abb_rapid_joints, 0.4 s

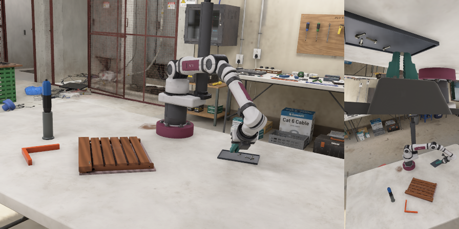R joints -61 74 55 -26 122 -25, 124 349 35, -57 -49 -66, 64 -77 2, 6. Camera 1323 850 468, -81 -53 -24, -56 83 5
MoveAbsJ [-60.5,73.6,54.6,-26.5,121.8,-24.6], vmax, fine, tool0;
g_MoveTo 6.0;

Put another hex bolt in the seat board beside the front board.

MoveAbsJ [-52.4,59.3,72.1,-23.1,104.8,-6.8], vmax, fine, tool0;
g_MoveTo 0.0;
